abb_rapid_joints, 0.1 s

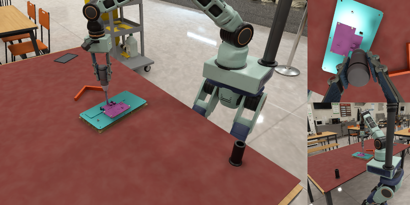R joints 25 46 -27 72 20 67 95, 485 -390 185, -1 1 -100, 53 -85 -1, 36. Torso joints 330. Base. Camera 1048 390 671, -63 -54 -56, -65 76 -1
MoveAbsJ [25.0,45.6,-26.9,72.4,20.5,67.1,95.1], vmax, fine, tool0;
g_MoveTo 36.3;
Set_torso [330.3];
Set_base [0.0,0.0,0.0];

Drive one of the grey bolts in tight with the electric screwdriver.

MoveAbsJ [25.1,45.4,-26.8,72.7,20.6,66.9,94.9], vmax, fine, tool0;
g_MoveTo 20.1;
Set_base [0.1,0.2,0.0];
